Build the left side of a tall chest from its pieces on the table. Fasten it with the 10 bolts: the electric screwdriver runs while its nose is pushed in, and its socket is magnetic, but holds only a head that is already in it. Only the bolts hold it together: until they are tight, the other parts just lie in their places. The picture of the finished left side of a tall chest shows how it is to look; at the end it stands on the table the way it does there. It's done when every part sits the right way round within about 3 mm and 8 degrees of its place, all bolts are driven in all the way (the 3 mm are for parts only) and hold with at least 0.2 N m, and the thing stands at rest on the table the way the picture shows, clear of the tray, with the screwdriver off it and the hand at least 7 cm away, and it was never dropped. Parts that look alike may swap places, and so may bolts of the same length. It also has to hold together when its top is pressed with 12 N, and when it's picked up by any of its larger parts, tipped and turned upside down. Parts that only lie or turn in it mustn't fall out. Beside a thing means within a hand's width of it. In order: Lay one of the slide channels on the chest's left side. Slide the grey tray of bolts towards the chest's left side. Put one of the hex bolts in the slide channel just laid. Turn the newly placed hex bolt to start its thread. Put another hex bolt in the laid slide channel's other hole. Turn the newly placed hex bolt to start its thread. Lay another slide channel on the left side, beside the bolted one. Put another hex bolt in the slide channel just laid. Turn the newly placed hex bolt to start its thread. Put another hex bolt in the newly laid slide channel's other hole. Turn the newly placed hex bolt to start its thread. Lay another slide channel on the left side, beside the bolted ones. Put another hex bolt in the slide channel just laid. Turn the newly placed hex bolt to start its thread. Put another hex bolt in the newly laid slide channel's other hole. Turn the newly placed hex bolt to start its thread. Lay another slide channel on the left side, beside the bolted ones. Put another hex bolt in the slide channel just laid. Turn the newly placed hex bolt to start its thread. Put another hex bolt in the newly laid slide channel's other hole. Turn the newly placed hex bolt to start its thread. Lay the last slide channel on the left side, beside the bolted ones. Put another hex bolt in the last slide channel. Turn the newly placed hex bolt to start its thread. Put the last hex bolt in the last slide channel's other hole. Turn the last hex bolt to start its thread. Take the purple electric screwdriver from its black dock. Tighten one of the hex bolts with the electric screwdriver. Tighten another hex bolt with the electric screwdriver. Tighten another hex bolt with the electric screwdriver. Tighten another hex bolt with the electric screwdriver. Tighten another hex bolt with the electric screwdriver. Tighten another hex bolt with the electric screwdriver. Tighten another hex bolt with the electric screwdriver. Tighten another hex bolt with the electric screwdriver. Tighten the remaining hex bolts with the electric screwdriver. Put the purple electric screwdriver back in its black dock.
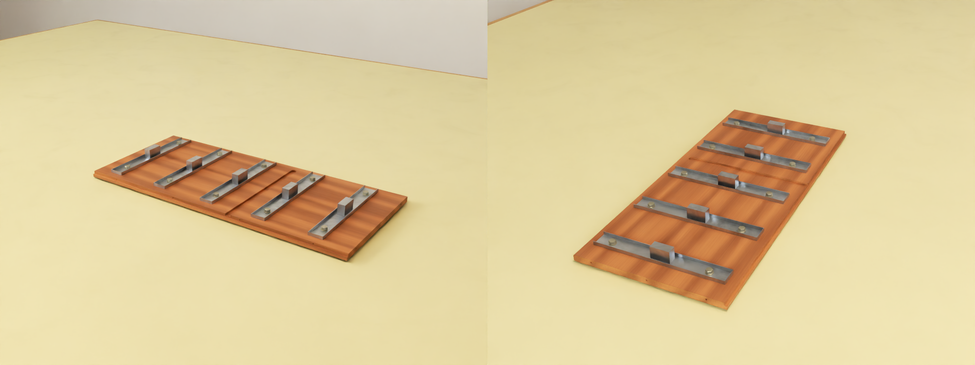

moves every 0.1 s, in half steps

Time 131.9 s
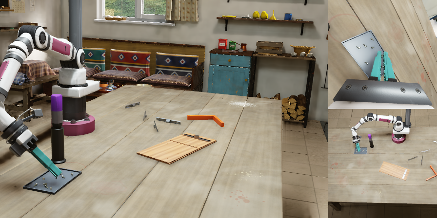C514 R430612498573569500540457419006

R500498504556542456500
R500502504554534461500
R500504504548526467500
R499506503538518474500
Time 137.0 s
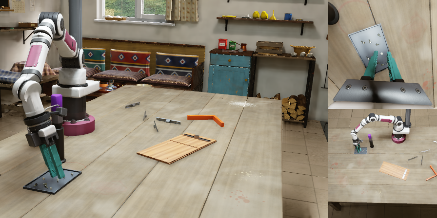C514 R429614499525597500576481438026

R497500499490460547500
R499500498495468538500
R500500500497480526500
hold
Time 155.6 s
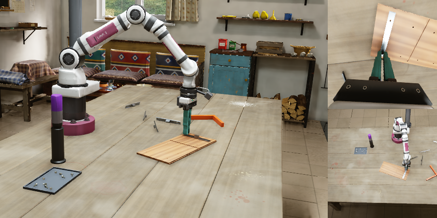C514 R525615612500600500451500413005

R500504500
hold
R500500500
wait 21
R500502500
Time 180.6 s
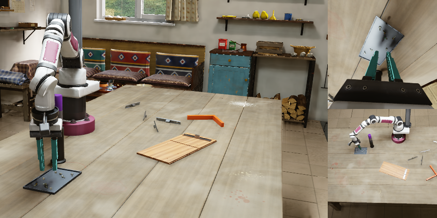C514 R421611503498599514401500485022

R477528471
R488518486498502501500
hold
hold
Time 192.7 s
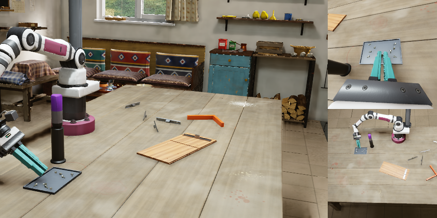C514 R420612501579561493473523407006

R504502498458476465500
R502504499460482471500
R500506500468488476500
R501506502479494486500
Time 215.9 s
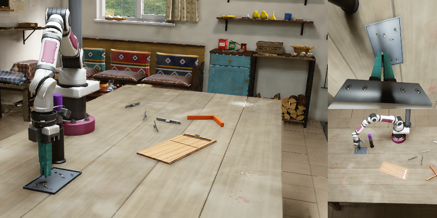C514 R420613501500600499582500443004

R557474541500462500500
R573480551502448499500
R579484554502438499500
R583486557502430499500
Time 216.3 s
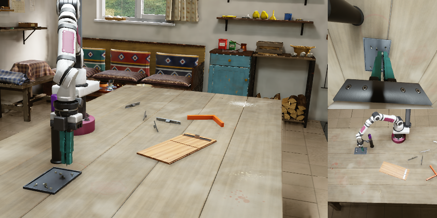C514 R435608511500600498597500477004

R581488558502422499500
R579490559503418501500
R578490557502414499500
R575492556504412498500
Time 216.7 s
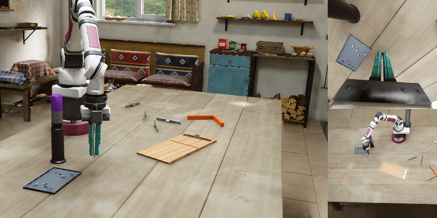C514 R453605523500600498593501537004

R573494555504412498500
R573494555502412499500
R573494555502412499500
R571496556502412499500
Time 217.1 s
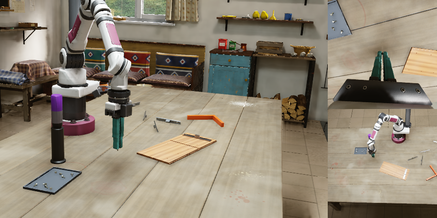C514 R469604535500600499550501587004

R568498555502412499500
R567500553502412499500
R566500552501412497500
R566500554501412497500
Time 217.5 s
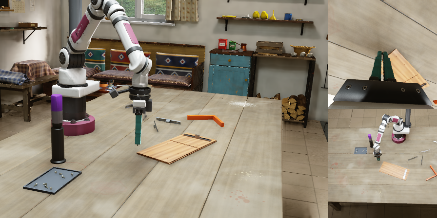C514 R484604547500600499486501599004

R565500557502412499500
R565502557502412499500
R566502559502410499500
R565504561502412499500
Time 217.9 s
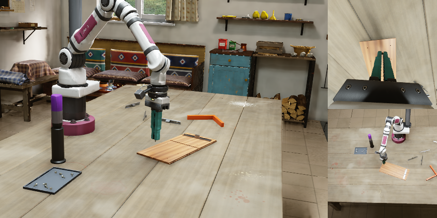C514 R498604560499600500427500569004

R566506563501412497500
R567506562503412496500
R571506565502412499500
R574508566502414499500
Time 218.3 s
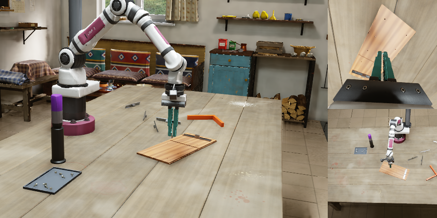C514 R512605574499600499400499509004

R575510568502416499500
R573512569503420496500
R573512569503426496500
R569512566501436497500
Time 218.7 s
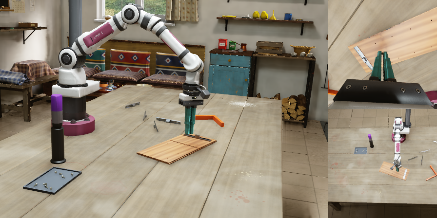C514 R528607589499600500413499451004

R563512562501446497500
R549516549502458499500
R534524532502470499500
R521522519501482497500
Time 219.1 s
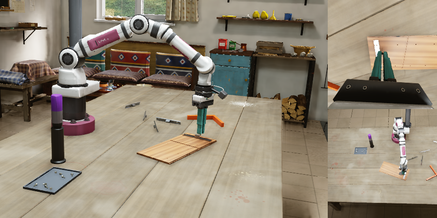C514 R538611600499600500433499426004

hold
R503502501
hold
hold
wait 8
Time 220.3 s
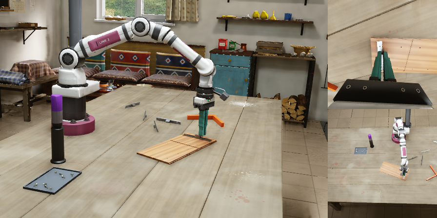C514 R540612601500600500435500424004

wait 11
R506500499
R514502497
R521504496
R521508498
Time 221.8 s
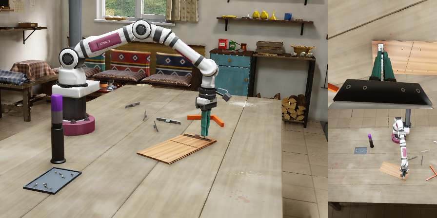C514 R542612600500600500435500424004

R515508499
R508506498
hold
R502502499
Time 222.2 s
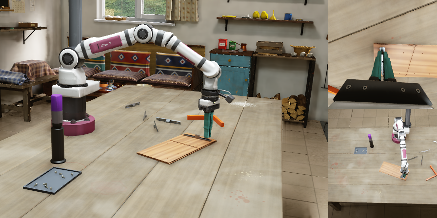C514 R544614600500600500435500424004

hold
hold
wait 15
R498502501
R498504501
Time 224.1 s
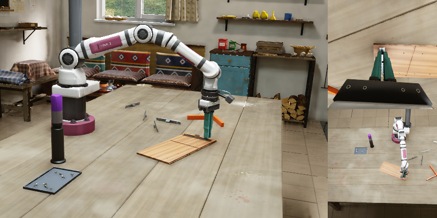C514 R544614600500600500435500424004

R500504500
R500504500
R500504500
R500500500
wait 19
R499502498
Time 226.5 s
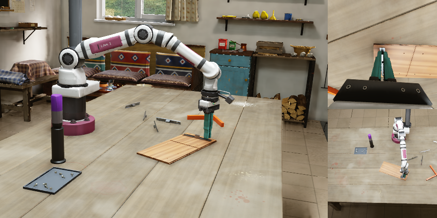C514 R544614600500600500435500424004

hold
R497504499
R497504499
R496502497
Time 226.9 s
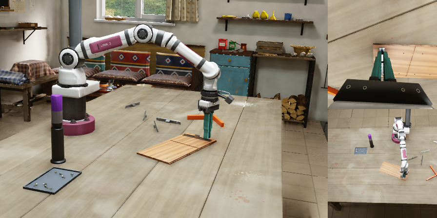C514 R544614600500600500435500424004

hold
R499502498
R499502498
R498502496
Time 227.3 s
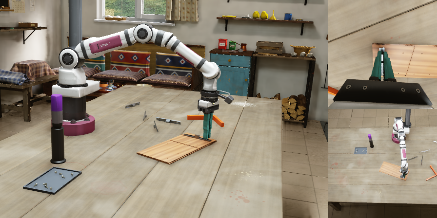C514 R544614599500600500435500424004

hold
R499502498
R499502498
R496502497
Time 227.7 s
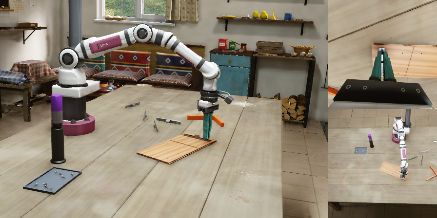C514 R543614599500600500435500424004

hold
hold
R499500498
hold
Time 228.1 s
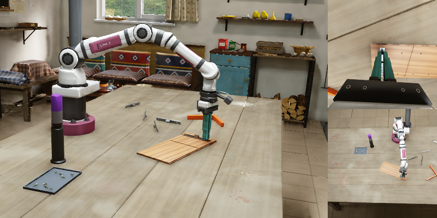C514 R543615598500600500435500424004

R499502498
hold
R500502500
R500502500
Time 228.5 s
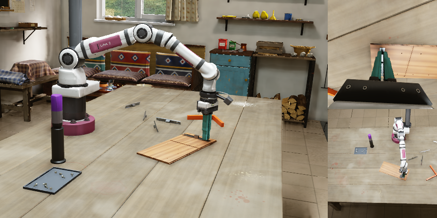C514 R543615598500600500435500424004

hold
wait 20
R501502502
R501504502
R501506502
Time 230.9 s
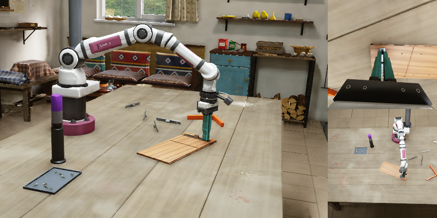C514 R543615598500600499435500424004

hold
R499506503
hold
R498504501
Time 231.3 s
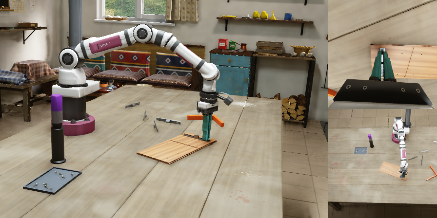C514 R543615598500600499435500424004

hold
hold
R500506500
hold
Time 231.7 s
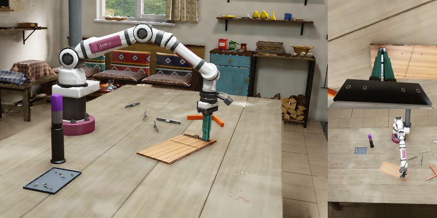C514 R543615598500600500435500424004

hold
hold
R503504501
hold
hold
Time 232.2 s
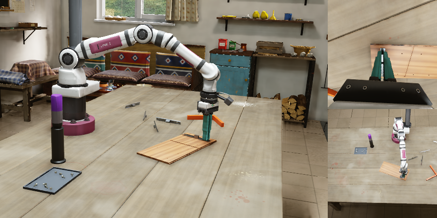C514 R543615598499600500435499424004

R501506502502498499500
hold
hold
hold
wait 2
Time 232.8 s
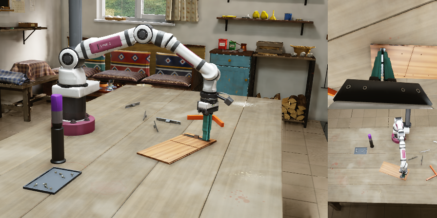C514 R543615598500600500436500423004

R501506502500514500500
R500504500500552500500
R500504500502588499500
R500506500500602500500
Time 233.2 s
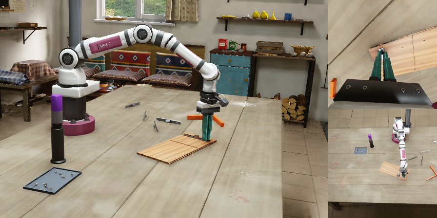C514 R543615598500600501408500460004

R500506500500604500500
R500504500500604500500
R500504500500606500500
R501506502500606500500
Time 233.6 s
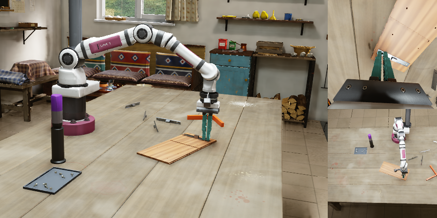C514 R544616598500600501407500537004

R500506500500604500500
R500504500500604500500
R500504500502606499500
R500504500500606500500
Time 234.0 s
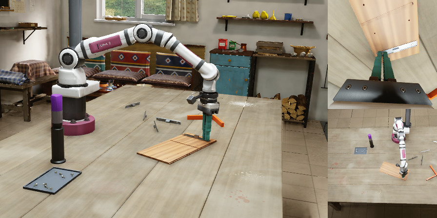C514 R544616598501600501461500592004

R500506500500604500500
R500504500500604500500
R500504500500604500500
R500504500500604500500
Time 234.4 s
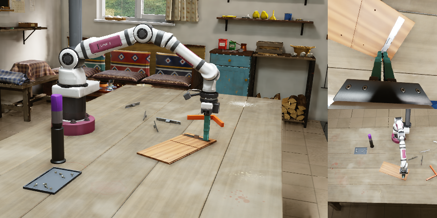C514 R543616597501600499538500593004

R500506500501606497500
R500506500501606497500
R500504500500604500500
R500504500500604500500
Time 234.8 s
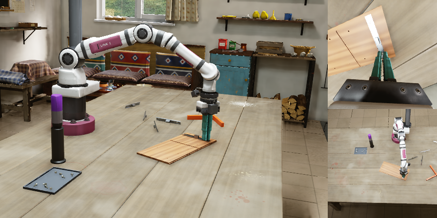C514 R543616597501600499592500538004

R500504500500606500500
R500504500502606499500
R500506500502604499500
R498506501500604500500
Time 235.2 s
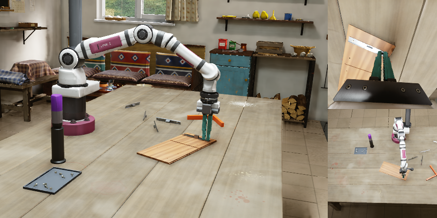C514 R543616598500600499592500461004

R498504501500606500500
R498506501500606500500
R498506501500604500500
R498506501500604500500
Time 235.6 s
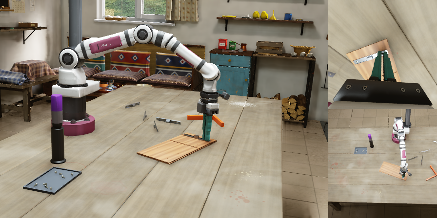C514 R543616598500600499537499407004

R498504501500606500500
R498506501500606500500
R498506501500592500500
R498506501500552500500
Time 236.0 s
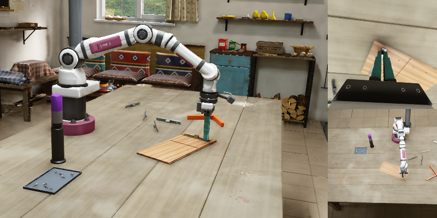C514 R543616598500600500469500405004

hold
hold
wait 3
R500504500
R500502500501500502514
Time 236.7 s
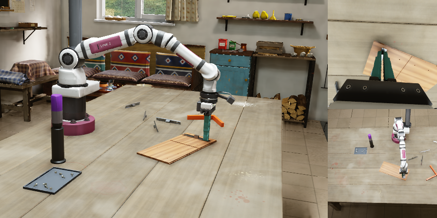C514 R543616598499600500466499406004

R500502500502500499507
hold
hold
hold
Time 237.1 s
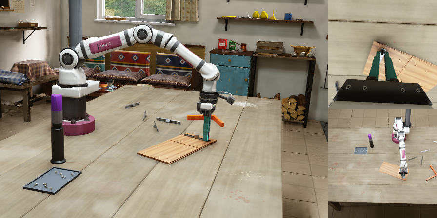C514 R543616598500600500466500406012

R498500501500468500500
R498500501498422501500
R500498500500396500500
R502498499501390502500
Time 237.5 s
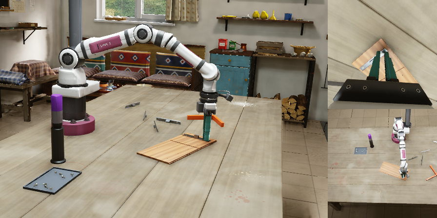C514 R543615598500600500525500403011

R502500499500390500500
R500500500500390500500
R499498498500390500500
R499500498500390500500
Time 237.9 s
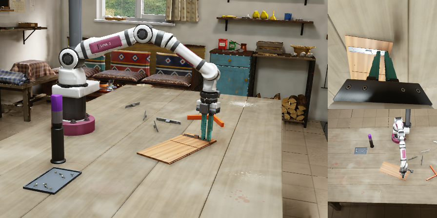C514 R543615598500600499583500445011

R500502500500392500500
R501500502500392500500
R501500502500390500500
R500500500500390500500
